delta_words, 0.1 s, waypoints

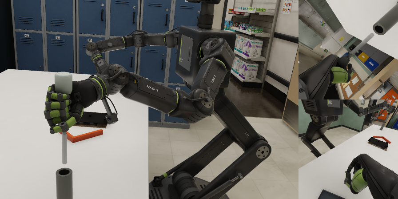R -177 437 1618, 46 87 15, 32 -1 -95, 0, tips 18 40 106, 19 53 108, 7 45 64, -10 42 58, -22 41 52. L -172 246 548, 4 7 -100, 98 -19 3, 0, tips 35 -63 103, 20 -36 69, 5 -36 70, -9 -30 67, -22 -30 67. Base. Camera 507, 2 31 95, 100 -7 0

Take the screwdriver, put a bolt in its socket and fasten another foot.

R right 5 up 16 near 23 tipaway 2 cw 9 tipright 8t500504498i500498498m500500500r500500501l500500500 L up 15 away 5 tipaway 0t499498499i501492489m501493482r500489481l499490478 B500500501
